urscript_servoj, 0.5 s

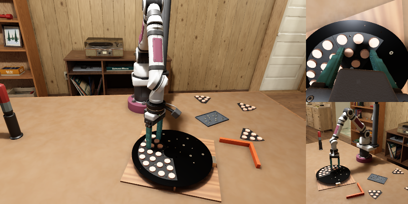R joints 0 36 115 -9 34 125, 363 1 43, 0 0 -100, -72 70 0, 56. Camera 951 -117 520, -88 16 -46, 16 99 4
servoj([-0.0018, 0.6272, 2.0023, -0.1512, 0.5984, 2.1898])
rq_move(76)

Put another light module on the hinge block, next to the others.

servoj([-0.0019, 0.5998, 2.0025, -0.1601, 0.6301, 2.1812])
rq_move(28)
